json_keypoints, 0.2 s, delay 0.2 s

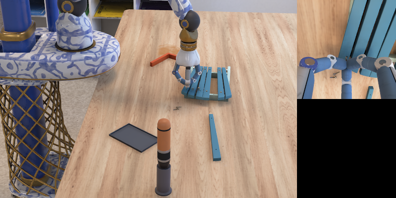R 503 -135 56, 0 0 -100, 89 -46 0, 0, tips 0 -8 133, 7 4 133, -6 4 133. Base. Camera 477 -1792 903, -6 87 -48, 100 7 0
{"arm": {"points": [503.0, -135.2, 176.1, 494.0, -130.4, 56.1, 511.8, -139.6, 56.1], "thumb": [0.0, -8.0, 132.5], "index": [7.1, 3.7, 132.7], "middle": [-6.5, 3.9, 133.1]}, "base": [0.0, 0.0, 0.000]}

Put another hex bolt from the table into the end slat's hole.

{"arm": {"points": [503.2, -135.4, 173.0, 494.2, -130.5, 53.0, 512.0, -139.7, 53.0], "thumb": [1.0, -2.1, 128.5], "index": [0.3, -0.7, 127.4], "middle": [1.5, -1.1, 126.2]}, "base": [0.0, 0.1, 0.000]}
